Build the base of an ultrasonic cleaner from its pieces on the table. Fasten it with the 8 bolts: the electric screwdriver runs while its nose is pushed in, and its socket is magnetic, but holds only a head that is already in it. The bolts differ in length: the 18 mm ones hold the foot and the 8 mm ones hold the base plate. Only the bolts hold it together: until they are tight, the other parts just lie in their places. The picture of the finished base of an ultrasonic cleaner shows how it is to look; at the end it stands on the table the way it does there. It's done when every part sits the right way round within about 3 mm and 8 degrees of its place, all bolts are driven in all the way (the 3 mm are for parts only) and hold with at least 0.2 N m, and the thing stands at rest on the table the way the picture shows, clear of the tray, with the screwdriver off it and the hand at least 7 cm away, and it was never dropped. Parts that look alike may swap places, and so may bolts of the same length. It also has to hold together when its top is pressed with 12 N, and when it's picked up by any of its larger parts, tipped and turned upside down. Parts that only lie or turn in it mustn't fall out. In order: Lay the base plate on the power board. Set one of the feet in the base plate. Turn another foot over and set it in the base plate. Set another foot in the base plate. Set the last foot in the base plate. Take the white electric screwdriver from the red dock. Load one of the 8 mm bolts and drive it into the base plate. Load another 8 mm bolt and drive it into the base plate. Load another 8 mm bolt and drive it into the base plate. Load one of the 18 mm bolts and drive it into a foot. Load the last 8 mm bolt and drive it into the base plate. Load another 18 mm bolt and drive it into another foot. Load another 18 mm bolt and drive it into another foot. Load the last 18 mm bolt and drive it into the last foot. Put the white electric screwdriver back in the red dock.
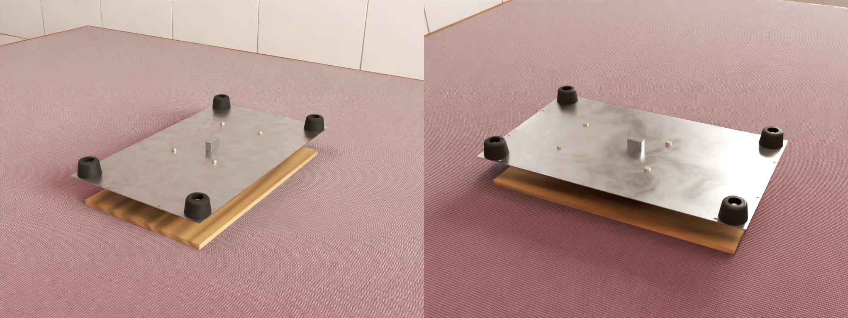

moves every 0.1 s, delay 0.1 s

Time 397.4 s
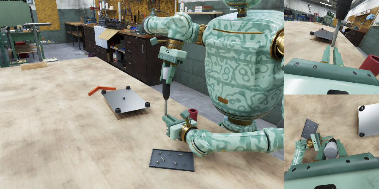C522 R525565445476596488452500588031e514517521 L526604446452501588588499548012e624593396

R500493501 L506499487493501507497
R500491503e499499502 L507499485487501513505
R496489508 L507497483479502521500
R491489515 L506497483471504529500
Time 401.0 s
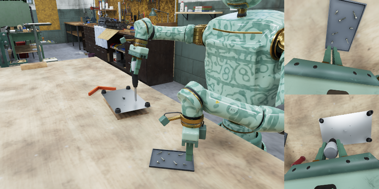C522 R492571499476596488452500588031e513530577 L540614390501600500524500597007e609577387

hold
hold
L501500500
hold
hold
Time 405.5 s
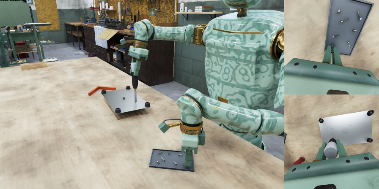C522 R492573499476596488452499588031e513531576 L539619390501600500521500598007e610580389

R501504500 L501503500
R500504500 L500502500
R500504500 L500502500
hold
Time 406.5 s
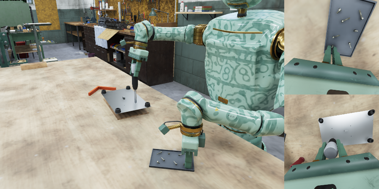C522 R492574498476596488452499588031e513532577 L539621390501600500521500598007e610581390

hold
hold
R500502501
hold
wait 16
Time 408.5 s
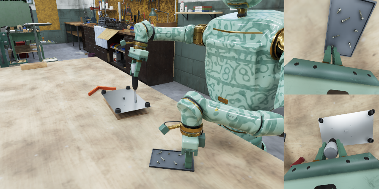C522 R492574499476596487452500588031e514532577 L539621390501600500521500598007e610581390

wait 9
L500500500500499500497
R500503500
L501500500500500500500
hold
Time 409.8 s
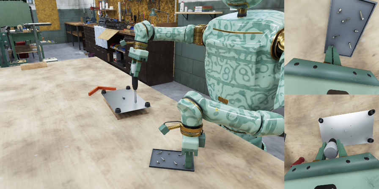C522 R492574499476596487452500588031e513532577 L539621390501600500520500598002e610581390

L500500500500500500497
R501503500
hold
R501504500 L500500501500500500505
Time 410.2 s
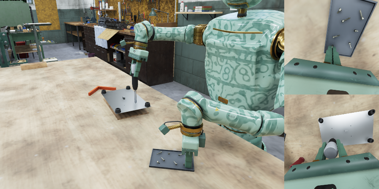C522 R492574499476596487452500588031e513532577 L539621390501600500521500598002e610581389

hold
hold
R500503500
hold
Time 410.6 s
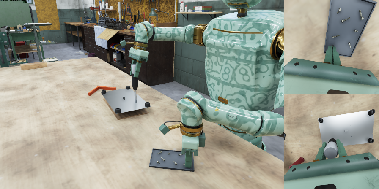C522 R492574499476596487452499588031e513532577 L539621390501600500521500598002e610581390

R501504500 L500498500
L500494500
R501504500 L500489501500498500500
L500486503501494500500
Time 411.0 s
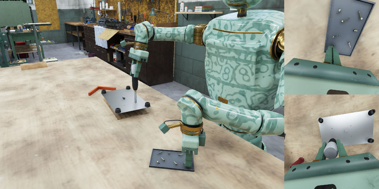C522 R492575498476596488452499588031e513532577 L539619390501600500520500598002e610580389

R500504501 L499485505503486501500
R500505501 L498487508506476501500
L498491513509467501500
R501505500 L496494516512458501500
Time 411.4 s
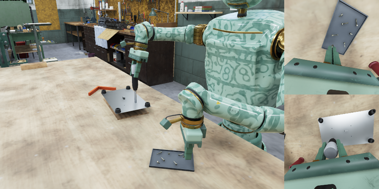C522 R492575499476596487452500588031e514532577 L539614393499600506494494600002e610577387

L495496517514453500500
L495498518515451498500e507504499
L496498518516452496500
L496498518517452494500
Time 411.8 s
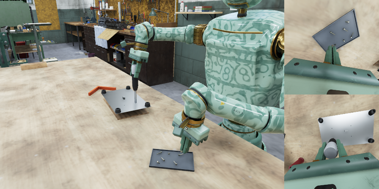C522 R492575499475596487452499588031e513532577 L537612400490597522433477571002e612577385

L496498518518453492500
L495498519519454490500e507506501
L495498518520454489500
L495498518521455487500
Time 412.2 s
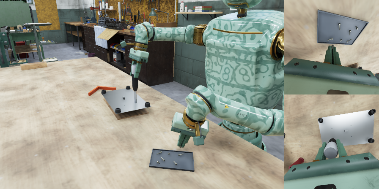C522 R492575499475596487452499588031e513533577 L535611408482591537403478506002e615579385

L496497517522456485500
L497497517523458483500
L496497517524459481500
L495496518526460480500e506506504
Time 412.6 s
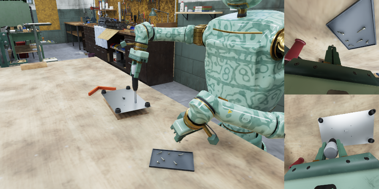C522 R492575499476596487452499588031e513533577 L533610415474582551418509444002e618580384

L496496518526461478500
L496496517527463477500
L496496517528464475500
L496497518528466474500
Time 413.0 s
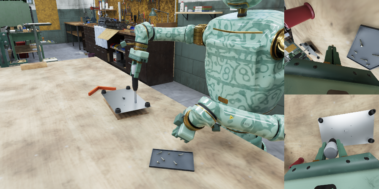C522 R492575499475596487452499588031e514532577 L532609422467570563469555423002e621582385

L495497518529468473500
L496497518530470472500
L497496517531472470500e505508505
L496496516531473469500
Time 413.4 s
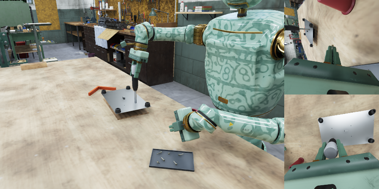C522 R492575499476596487452499588031e514532577 L530608430461556573529583452002e623584386

L496495517532475468500
L496495518532477467500
L497495517532480467500
L497495517533482466500
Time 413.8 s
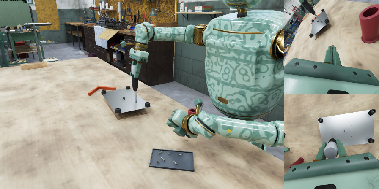C522 R492575499475596487452499588031e513533577 L528606437457541581575566507002e624586388

L498496516532484467500
L497497515528487470500
L497498513523491476500
L497498510516494484500
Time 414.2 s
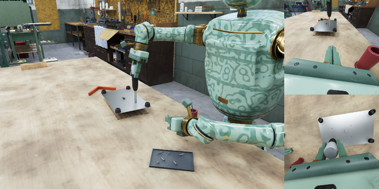C522 R492575499475596487452499588031e513533577 L527605444455525585589515543002e624588389

L498499507509496491500
L499500504
L499500502501500499500
hold
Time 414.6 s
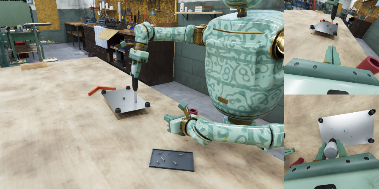C522 R492575499475596487452499588031e513533577 L527604446453521586588499548002e624589390

hold
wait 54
R500502500
R500499500
R500495501
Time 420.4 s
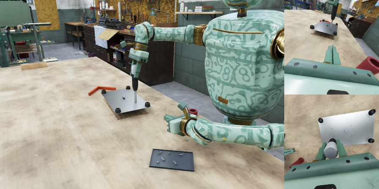C522 R492575499476596487452499588031e513532577 L527604446454521586588499548002e624589391

R502490499
R504484495
R509479487
R515479478
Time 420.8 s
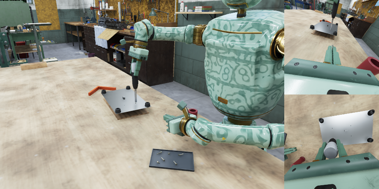C522 R492572498476596488452500588031e513530576 L526604446454521586588498548002e624589391

R520481469
R525484462
R528485457e494486456
R529486455
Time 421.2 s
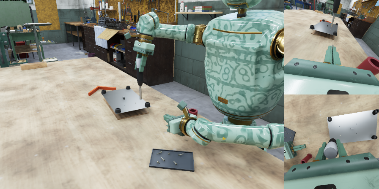C522 R500564486476596488452499588031e510524564 L526604446454521586588498548002e624589391

R529487455499500500500
R528488457
R528488457
R527488457
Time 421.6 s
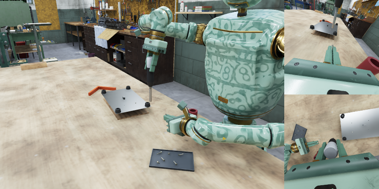C522 R511559466476596488453500588031e510517544 L526605446454521586588498548002e624588391

R525489459e511490456
R523492465
R518497474
R512500485 L500498501
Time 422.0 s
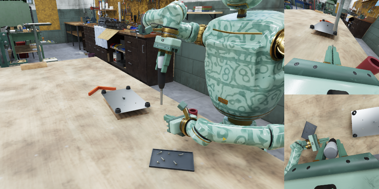C522 R521556449476596488453499588031e514512525 L526605446454521586588498548002e624590390

R507504493
R502506498
R500505500
R501502501
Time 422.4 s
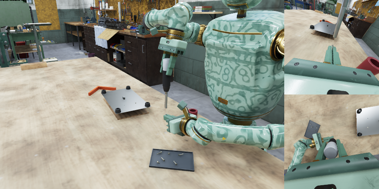C522 R525557445476596487453500588031e515512520 L526604446454521586588498548002e624589390

R501500501
hold
hold
hold
hold
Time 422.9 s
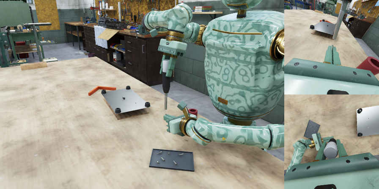C522 R525558445476596487453500588031e515513521 L526605446454521586588498548002e624589390

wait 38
R501500501
R501502501
R501505501
R501507501
R501508501
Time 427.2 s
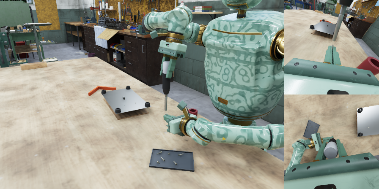C522 R525560445476596487453500588031e515514521 L526605446454521586588498548002e624589390

R501506501
R501504501
R501502501
R501502500
